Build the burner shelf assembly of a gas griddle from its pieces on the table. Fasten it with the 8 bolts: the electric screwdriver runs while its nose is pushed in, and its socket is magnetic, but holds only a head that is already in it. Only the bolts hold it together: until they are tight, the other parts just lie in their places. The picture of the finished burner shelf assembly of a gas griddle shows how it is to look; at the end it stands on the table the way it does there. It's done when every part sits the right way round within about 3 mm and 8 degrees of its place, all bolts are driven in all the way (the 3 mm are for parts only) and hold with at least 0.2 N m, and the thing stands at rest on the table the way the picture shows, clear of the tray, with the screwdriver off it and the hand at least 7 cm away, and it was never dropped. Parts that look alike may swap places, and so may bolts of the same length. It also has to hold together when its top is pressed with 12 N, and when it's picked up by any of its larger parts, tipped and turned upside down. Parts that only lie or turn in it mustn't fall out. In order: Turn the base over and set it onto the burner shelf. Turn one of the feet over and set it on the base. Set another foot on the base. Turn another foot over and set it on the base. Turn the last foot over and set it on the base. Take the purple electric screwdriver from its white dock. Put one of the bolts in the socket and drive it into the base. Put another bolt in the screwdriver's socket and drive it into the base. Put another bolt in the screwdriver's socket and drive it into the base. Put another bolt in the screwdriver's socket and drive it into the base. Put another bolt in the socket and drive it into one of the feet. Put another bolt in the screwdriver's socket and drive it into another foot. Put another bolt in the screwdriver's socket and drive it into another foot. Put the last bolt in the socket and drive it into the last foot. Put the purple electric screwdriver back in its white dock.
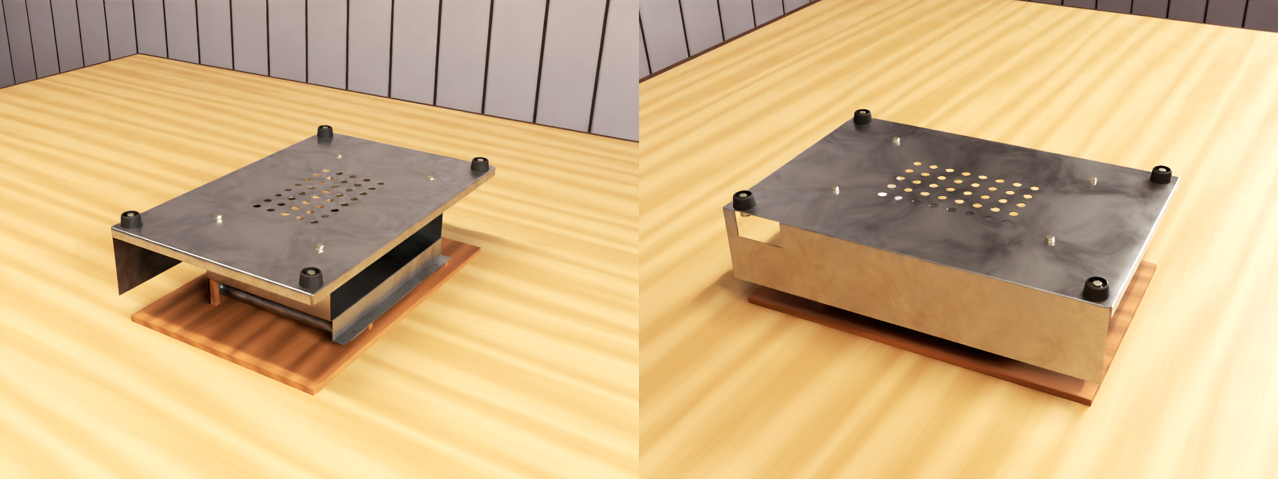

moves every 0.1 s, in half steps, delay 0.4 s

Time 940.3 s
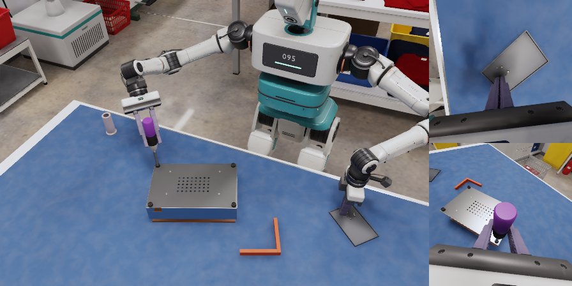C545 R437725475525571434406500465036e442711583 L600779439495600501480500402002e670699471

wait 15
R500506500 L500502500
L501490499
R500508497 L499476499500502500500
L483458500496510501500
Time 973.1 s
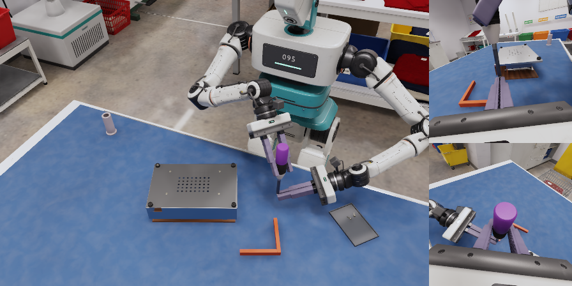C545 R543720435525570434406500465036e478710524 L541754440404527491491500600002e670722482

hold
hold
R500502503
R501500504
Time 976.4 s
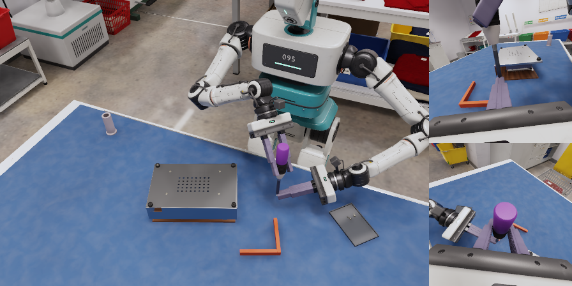C545 R543720435524571434406499465036e478710523 L541754440404526491491500600000e670722482

R497488500
hold
hold
hold
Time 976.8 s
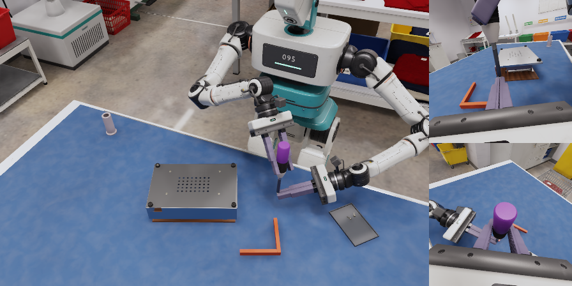C545 R544718435525571434406500465036e479708523 L541753440404525491491500600001e670722482

hold
hold
hold
hold
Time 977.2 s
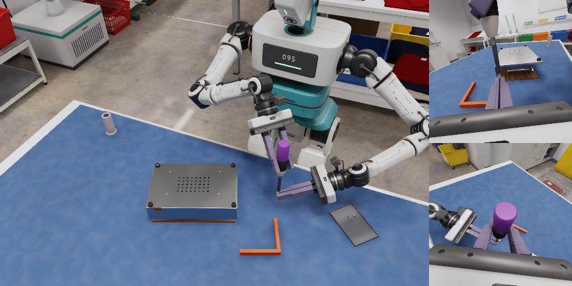C545 R543716435525571434406500465036e479708522 L541753440404526491491500600001e670722482

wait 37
R499496501
R497496503 L500500500500498497500
L500500500500498494500
L500498500500500494500
hold
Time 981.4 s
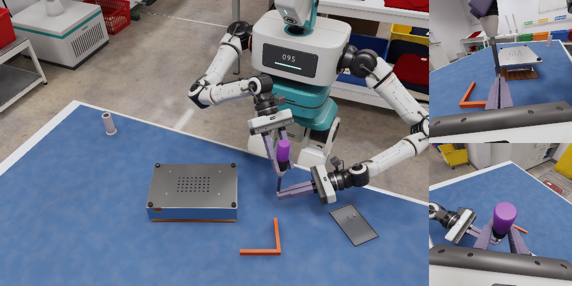C545 R543716435525571434406500465036e479708522 L541754440404526491491500600002e670722482

hold
hold
hold
hold
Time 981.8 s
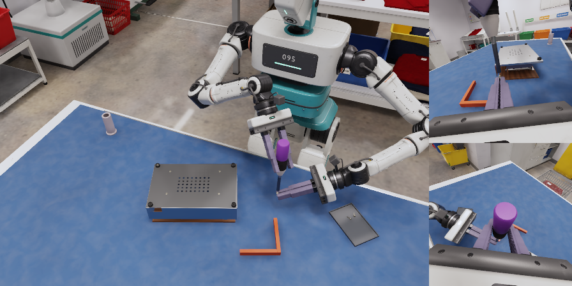C545 R543716435525571434406500465036e478707523 L541754440405529491490500600002e671719480

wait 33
R500506500
R497514500
R497516500 L500498500
R500514500
R501510501
R501508501 L500496500
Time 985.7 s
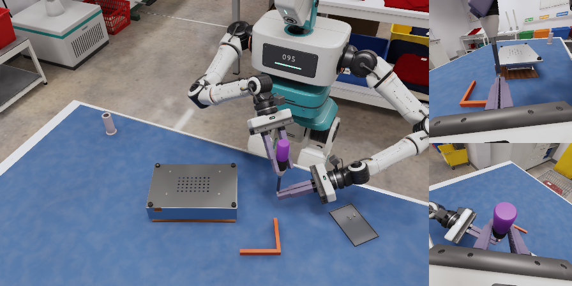C545 R543717435525571434406500465036e478708523 L541753440405529491490500600002e671719480

R500508503 L500494500
R500508503
R500510500
R500510500
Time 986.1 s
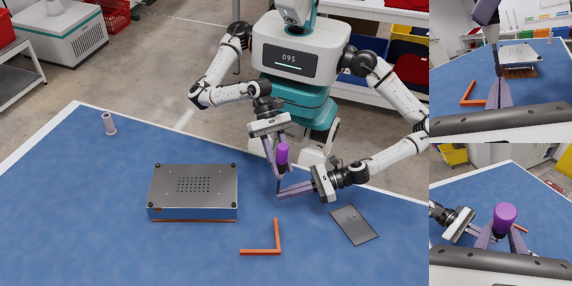C545 R543720435525571434406500465036e478710524 L541754440405530491490500600002e671719480

hold
R500508503
hold
hold
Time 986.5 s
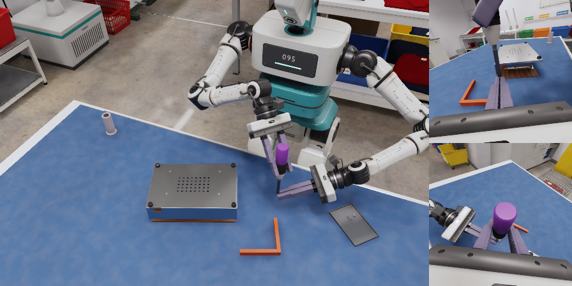C545 R543720435525570434406500465035e478710524 L541754440405530491490500600002e671719480

R504510501
R503508503
R503502503
R504500501
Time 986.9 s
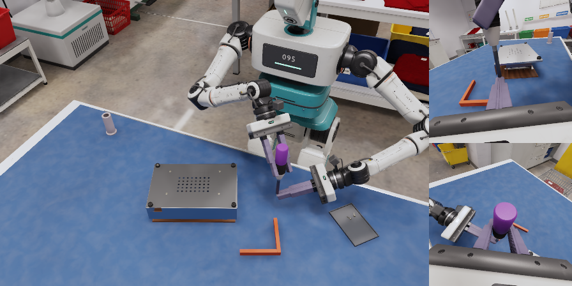C545 R543721435525571434407500464036e478710524 L541754440405530491490500600000e671719480

R506496500
R500498500500500500500 L500500500500500500500
hold
hold
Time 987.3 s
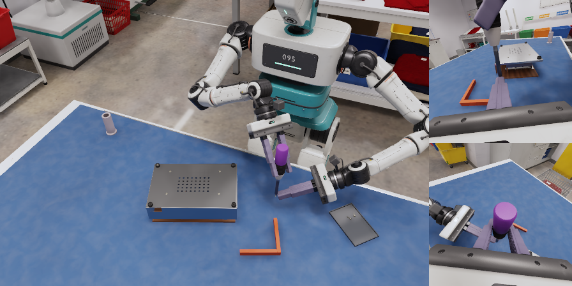C545 R542721435524571434406499465036e478710524 L541754440405530491490500600000e671719480

hold
hold
hold
hold
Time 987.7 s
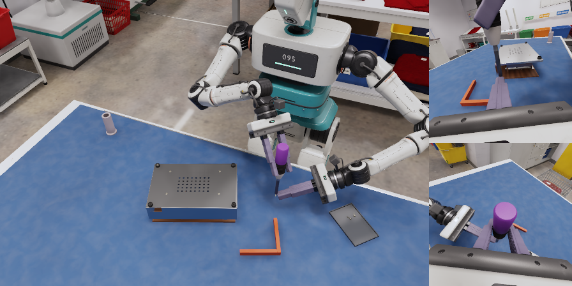C545 R542720435523571434406498465036e478710524 L541754439405530491490500600000e671718480

hold
hold
hold
hold
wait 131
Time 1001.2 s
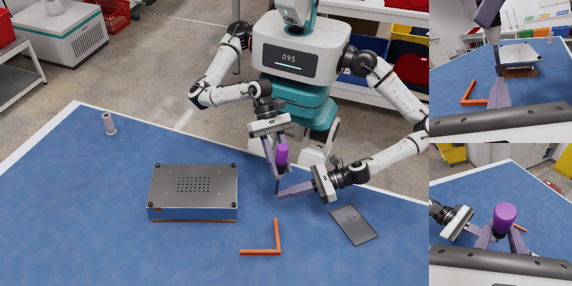C545 R542720435523571434406498465036e478710524 L541754439405530491490500600000e671718480

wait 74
L500498500500500500520
hold
hold
hold
hold
hold
R499490501 L507500501
R497478503 L521498504
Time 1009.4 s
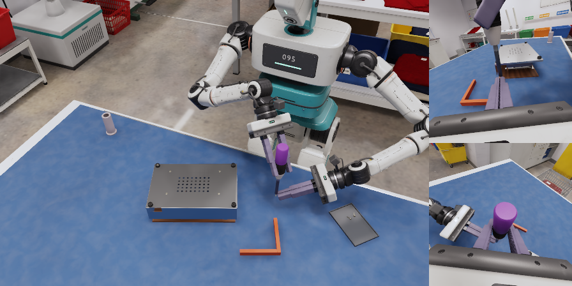C545 R542720435524571434406498465036e478710524 L542754439405530490490500600012e671718480

R486468503 L535496499504498499500
R463468500 L542498489513494493500
R438478500 L537504475521490485500
R422488501 L527512462533482476500
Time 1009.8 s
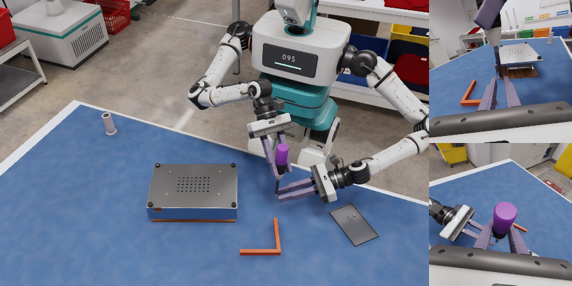C545 R542720435524571434406499465036e478710524 L542753439405530491490500600020e671718480

R418498500 L524516456537474472500
R422502498 L527518462537468472500
R426504497500502500500 L530518470534464472490
R424500497 L533516476531460475500
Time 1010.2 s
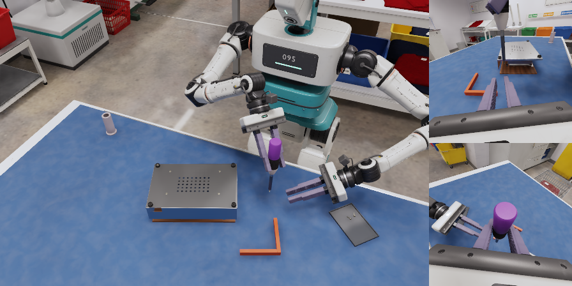C545 R535714435524571434406499465036e474707525 L550753437407536490486492599020e676711481

R419496495 L537516480530456476500
R414496498 L541516485531454475500
R408498498 L545514489530448473500
R402500498500502500500 L550514493530444476500
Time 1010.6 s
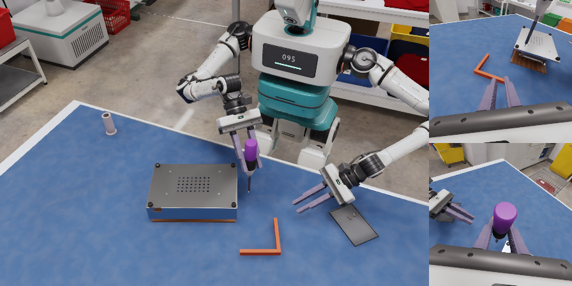C545 R517715434524571434406499465036e466708532 L556757429421559483460472587020e674701475

R400502498 L552514499531444478500
R401500497 L558514505531444478500e480494483
R404498497500502500500 L559514512531444478500
R405496498 L564514516533444479500
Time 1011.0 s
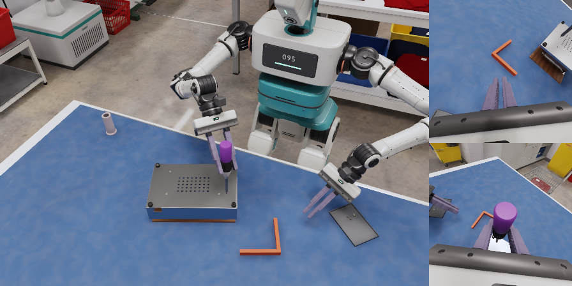C545 R498715433524571434406499465036e460708538 L565761425442577474427466559010e673699473

R404498499 L569514519535442479500
R405498498 L575514522537444480500
R408498498500502500500 L580512527538444482500
R412498500 L575516530534450483500
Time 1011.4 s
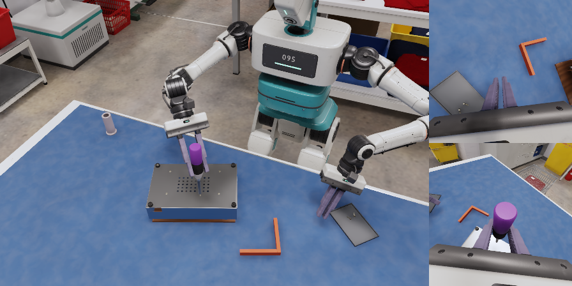C545 R476715432524571434406500466036e456706542 L578764426468591474405471515010e670698470

R412498500 L555524527528460486500
R422506498 L534528520520472492500
R439514495 L516526510510486496500
R460516497 L506520503
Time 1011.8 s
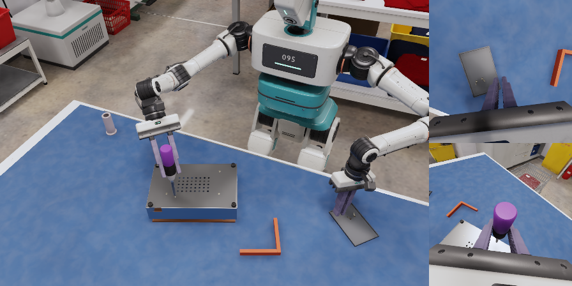C545 R455715432524571434406500466036e454701542 L594767431490599491407488467010e669698469

R483516497
R496512499
R499508499
R497504500
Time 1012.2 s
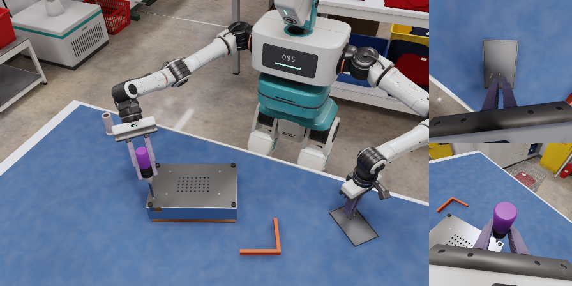C545 R438717431524571433406500466036e455695539 L603772435497600505416500446010e669699470

R500502500
hold
hold
R500498500
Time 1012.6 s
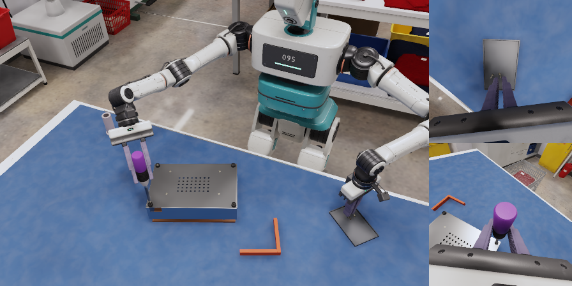C545 R436720430523571433406500467036e456695538 L603773435498600505416501446010e669699470

hold
hold
hold
hold
hold
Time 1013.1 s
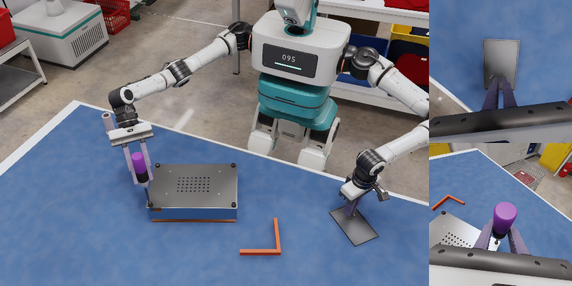C545 R436721430523571433406500467036e456695538 L603773435498600505416501446010e669699470

hold
hold
hold
hold
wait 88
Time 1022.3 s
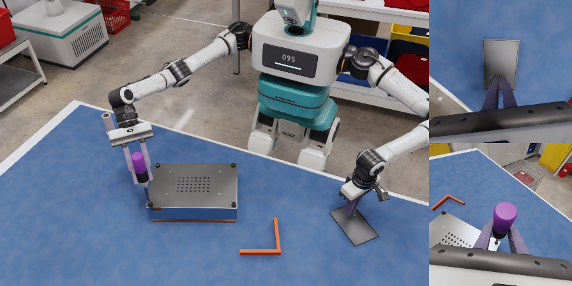C545 R436721430523571433406500467036e456695538 L603773435498600505416501446010e669699470

hold
hold
hold
hold
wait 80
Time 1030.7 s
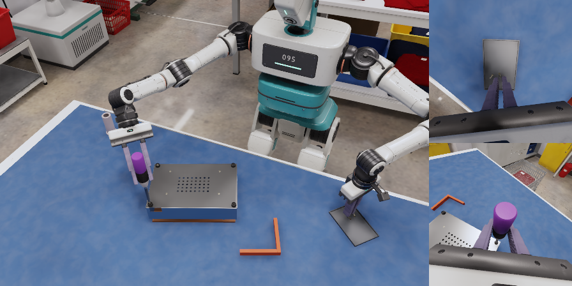C545 R436721430523571433406500467036e456695538 L603773435498600505416501446010e669699470

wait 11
R500498503
R501500501
hold
R501500501
R501498501
hold
hold
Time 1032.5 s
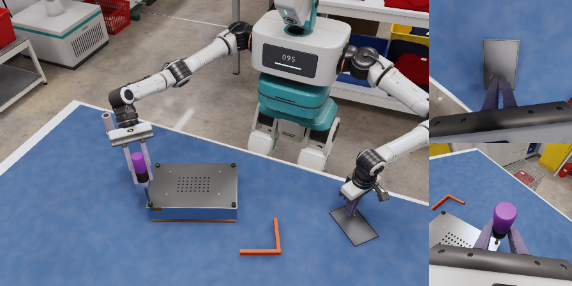C545 R436721430523571433406500467036e456695538 L603773435498600505416501446010e669699470

hold
hold
hold
hold
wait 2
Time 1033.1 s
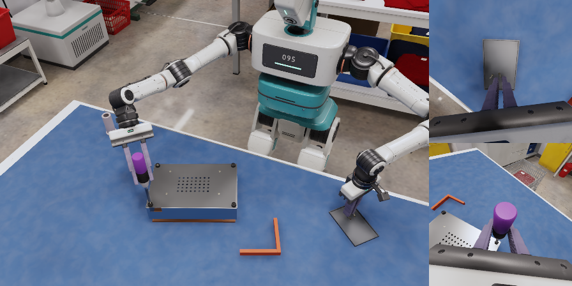C545 R436721430523571433406500467036e456695538 L603773435498600505416501446010e669699470

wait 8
R500498500
R500500500
R500500500
R500502500
R500504500
R500504500
R499502499
hold
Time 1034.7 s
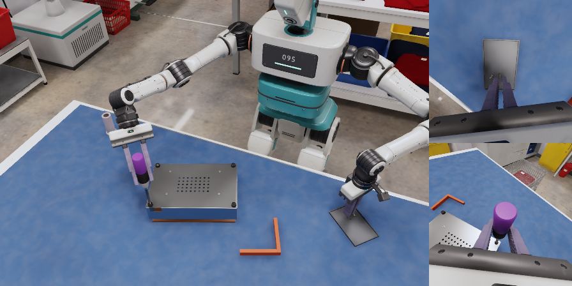C545 R436722430523571433406500467036e456695538 L603773435498600505416501446010e669699470

R499496499
hold
hold
hold
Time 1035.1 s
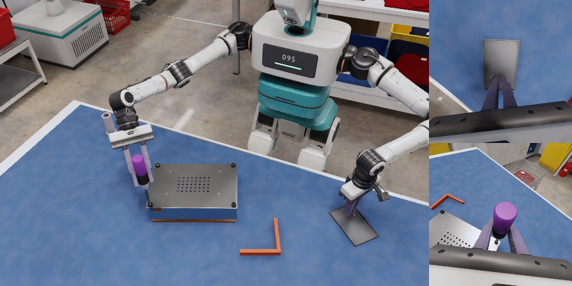C545 R436723430523571433406500467036e456696538 L603773435498600505416501446010e669699470

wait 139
R500498503 L501504501500496500503
R500502503 L500512500500490500500
R499502501 L499518499500484500500
R499500499 L499522499500482500496
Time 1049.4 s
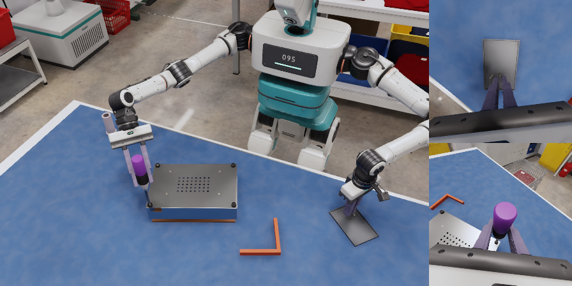C545 R435723430523571433406500467036e456695538 L603773435498600505416501446010e669699470

L500522500500486500500
R503498500 L500516503
R503500503 L500510503500498500505
R503500506 L501508501
